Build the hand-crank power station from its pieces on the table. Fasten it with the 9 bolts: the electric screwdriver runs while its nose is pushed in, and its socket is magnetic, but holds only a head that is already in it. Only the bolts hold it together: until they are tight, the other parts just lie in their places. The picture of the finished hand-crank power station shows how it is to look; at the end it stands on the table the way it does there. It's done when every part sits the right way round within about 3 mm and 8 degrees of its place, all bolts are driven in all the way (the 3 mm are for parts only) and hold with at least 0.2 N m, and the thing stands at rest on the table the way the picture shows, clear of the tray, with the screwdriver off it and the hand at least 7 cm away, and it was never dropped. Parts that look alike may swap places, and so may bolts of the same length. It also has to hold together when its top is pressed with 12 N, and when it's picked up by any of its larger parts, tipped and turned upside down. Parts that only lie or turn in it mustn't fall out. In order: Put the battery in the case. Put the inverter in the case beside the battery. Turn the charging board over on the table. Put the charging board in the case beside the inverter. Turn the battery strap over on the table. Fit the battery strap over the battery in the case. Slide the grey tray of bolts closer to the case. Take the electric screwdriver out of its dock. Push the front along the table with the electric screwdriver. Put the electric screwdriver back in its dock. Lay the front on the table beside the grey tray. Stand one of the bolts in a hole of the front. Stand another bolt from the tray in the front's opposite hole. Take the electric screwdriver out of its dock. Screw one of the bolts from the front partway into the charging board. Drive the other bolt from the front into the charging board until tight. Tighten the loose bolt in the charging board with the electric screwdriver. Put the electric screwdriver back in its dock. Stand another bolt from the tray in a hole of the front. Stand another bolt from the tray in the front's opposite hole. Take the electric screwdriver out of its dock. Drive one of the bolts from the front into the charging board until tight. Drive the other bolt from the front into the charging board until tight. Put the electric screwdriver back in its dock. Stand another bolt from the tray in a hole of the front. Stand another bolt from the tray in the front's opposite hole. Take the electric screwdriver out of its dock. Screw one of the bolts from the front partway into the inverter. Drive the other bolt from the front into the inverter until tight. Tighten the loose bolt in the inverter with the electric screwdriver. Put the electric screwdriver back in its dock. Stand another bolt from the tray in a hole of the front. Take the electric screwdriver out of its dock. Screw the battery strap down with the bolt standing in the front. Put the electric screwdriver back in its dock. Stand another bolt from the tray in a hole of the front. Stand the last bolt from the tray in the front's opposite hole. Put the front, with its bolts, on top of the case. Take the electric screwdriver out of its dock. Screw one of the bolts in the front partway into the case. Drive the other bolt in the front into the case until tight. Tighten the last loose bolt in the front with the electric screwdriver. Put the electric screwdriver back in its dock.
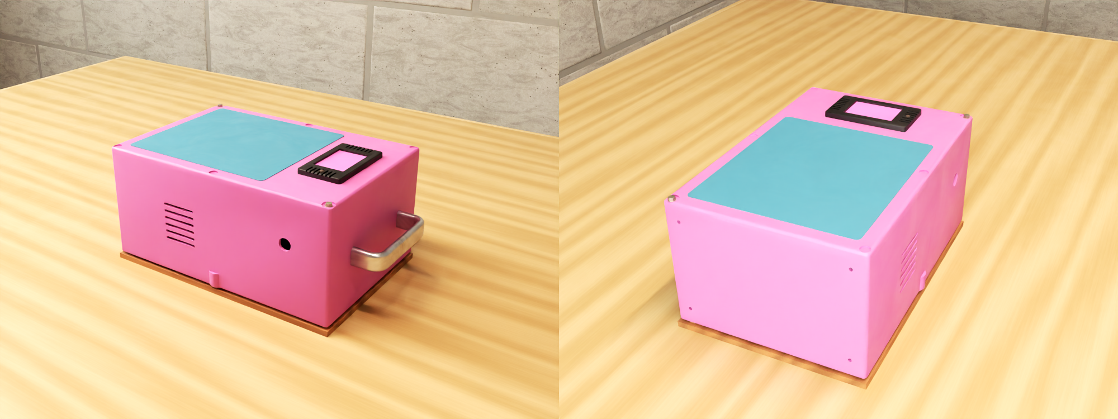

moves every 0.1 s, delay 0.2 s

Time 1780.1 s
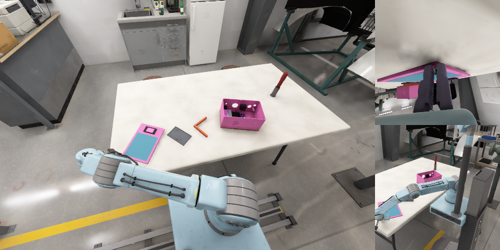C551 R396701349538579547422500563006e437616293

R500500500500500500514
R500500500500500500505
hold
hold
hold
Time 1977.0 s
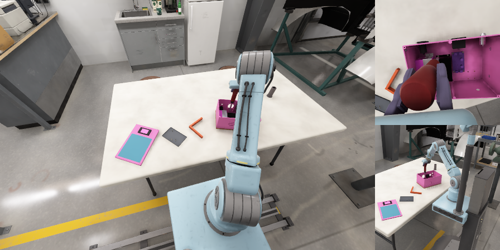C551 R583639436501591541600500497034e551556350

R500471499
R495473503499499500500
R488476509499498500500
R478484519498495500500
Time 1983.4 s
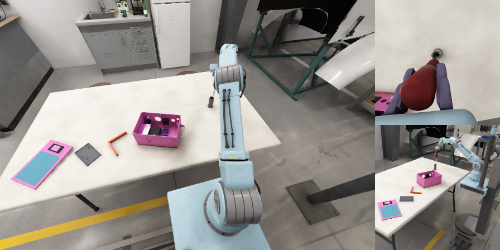C551 R552633464496590544600499509034e537576363

hold
hold
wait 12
R500503499
R500509498500499501500
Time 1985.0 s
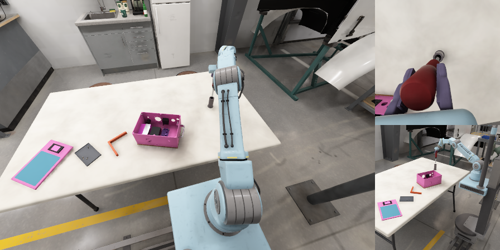C551 R552634465496589544600499509034e537577363

R499515498
R500518499
R499520500
R500522500
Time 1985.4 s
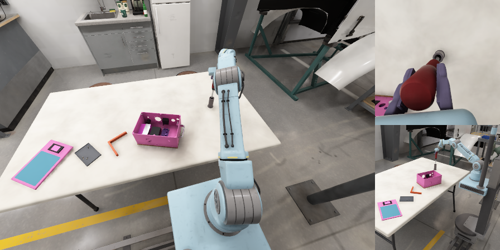C551 R552640464495589544599500510034e538578364

R501524499
R501524499
R500522499
R499520499
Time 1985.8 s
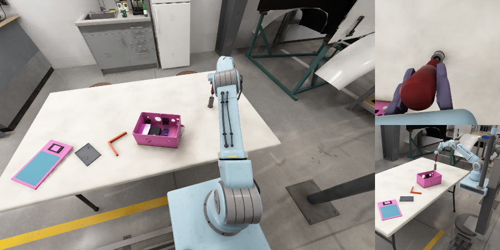C551 R552651464495589544599500510034e538582365

R500513500
R500504500
hold
hold
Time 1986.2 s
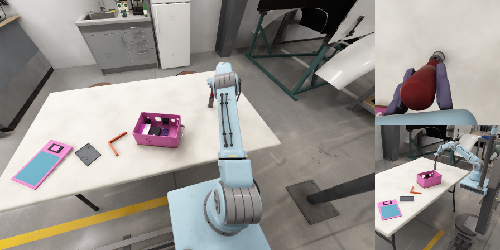C551 R552656464495590544599500510034e538585366

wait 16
R500499500
R501501500
R501503500
R500504500
R500504500
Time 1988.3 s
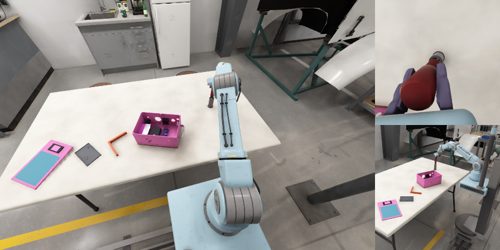C551 R552657465495590544599500510034e538585366

R500503500
R501503500
R500503499
R500503499
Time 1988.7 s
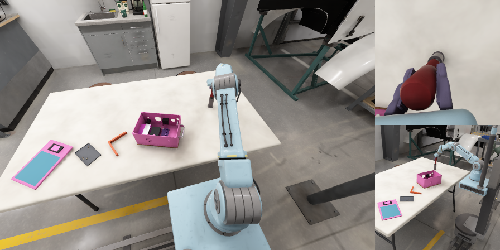C551 R552659465495590544599500510034e538586367

R500503499
R500504499
R500498499
hold
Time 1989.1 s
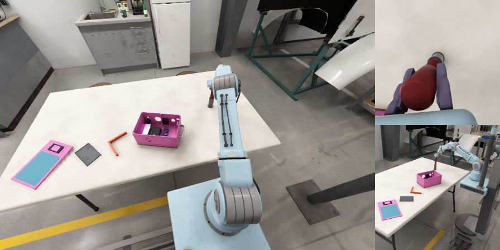C551 R552660465495589545599500510034e538587367

hold
hold
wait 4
R500500499500500500514
hold
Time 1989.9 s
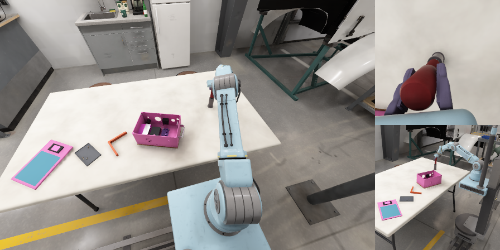C551 R552660465495589545599500510034e538587367

hold
R500500500
R501500500
R503500500
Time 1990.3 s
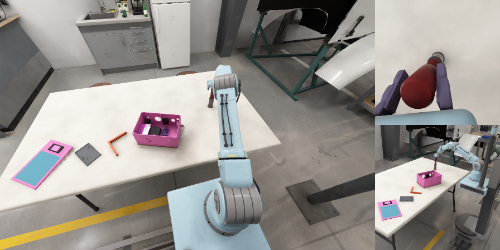C551 R552660465495589545599500510048e538586367

R503498500
R502493498
R501488497
R500485496
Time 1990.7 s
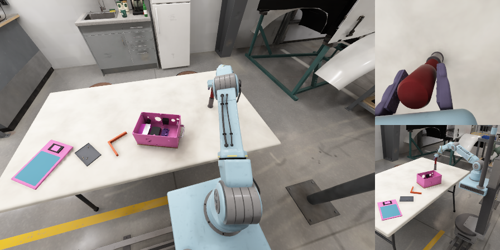C551 R553659464495589545599500510048e538585367

R500484495
R500479494
R501477493
R501477494
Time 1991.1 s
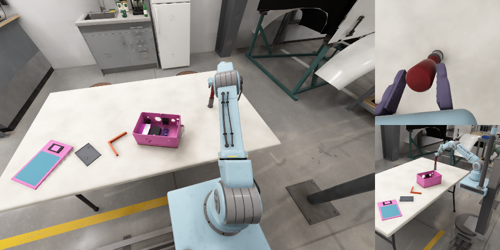C551 R553651462495589545599500510048e538579364

R501483495
R500491497
hold
hold
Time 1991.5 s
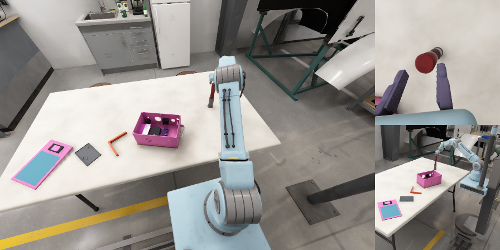C551 R554644460495589545599500510048e537574362

hold
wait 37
R500500500500500500480
R500494500
R500485501500500500470
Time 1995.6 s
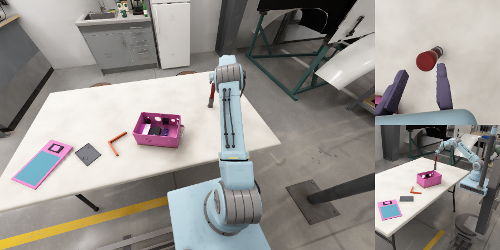C551 R553644460495589545599500510047e537574362

R500480501
R501481500
R501486500
hold
